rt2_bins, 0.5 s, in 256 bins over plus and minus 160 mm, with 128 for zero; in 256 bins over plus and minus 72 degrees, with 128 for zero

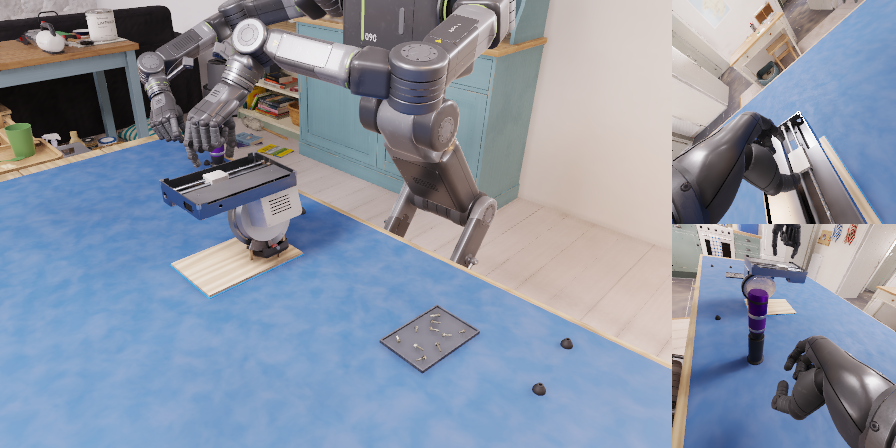R 383 -398 113, -27 34 -90, 67 74 8, 7, tips 17 31 104, 18 64 106, 6 43 71, -10 40 64, -21 39 57. L 544 -15 231, 0 -1 -100, -100 3 0, 36, tips 15 -12 124, 14 -82 125, 6 -43 75, -10 -40 66, -22 -39 60. Base. Camera 1058 834 621, -62 -62 -49, -71 70 0

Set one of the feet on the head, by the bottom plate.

0 75 81 88 104 108 117 206 128 128 128 128 128 128 128 128 129 128 128 129 128 128 129 128 128 128 128 128 128 159 128 128 128 128 128 128 128 128 128 128 128 128 128 128 128 128 128 128
